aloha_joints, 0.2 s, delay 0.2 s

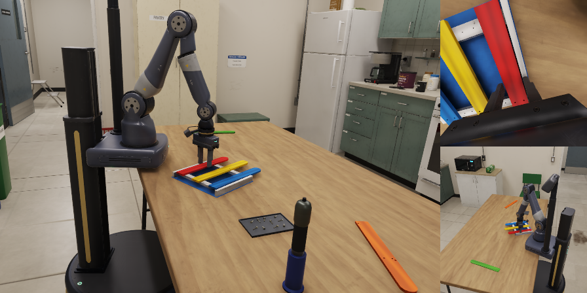R joints 12 36 121 0 23 123, 346 -61 36, -1 0 -100, -71 71 1, 42. Torso joints 472. Base. Camera 345 -1366 522, 5 95 -30, 100 -4 4
[0.213, 0.625, 2.113, 0.003, 0.407, 2.140, 0.38, 0.472, 0.000, 0.000, 0.000]

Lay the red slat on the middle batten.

[0.213, 0.601, 2.115, 0.002, 0.429, 2.141, 0.38, 0.472, 0.000, 0.000, 0.000]
